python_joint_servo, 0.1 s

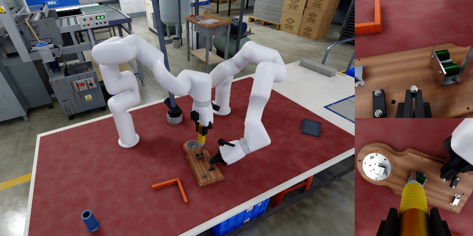R joints 16 -2 29 123 1 58 121, 379 -10 201, 0 0 -100, 97 22 0, 34. L joints -15 40 34 119 56 52 -142, 454 21 40, -31 -83 -47, -94 34 0, 2. Camera 1057 -404 858, -74 30 -60, 41 91 -6
right.servo_j([0.275, -0.034, 0.505, 2.155, 0.023, 1.016, 2.113])
right.gripper.move(0.034)
left.servo_j([-0.261, 0.704, 0.594, 2.073, 0.971, 0.902, -2.479])
left.gripper.move(0.002)

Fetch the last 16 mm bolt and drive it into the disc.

right.servo_j([0.275, -0.041, 0.503, 2.154, 0.027, 1.024, 2.087])
right.gripper.move(0.021)
left.servo_j([-0.260, 0.706, 0.592, 2.074, 0.971, 0.896, -2.480])
left.gripper.move(0.000)
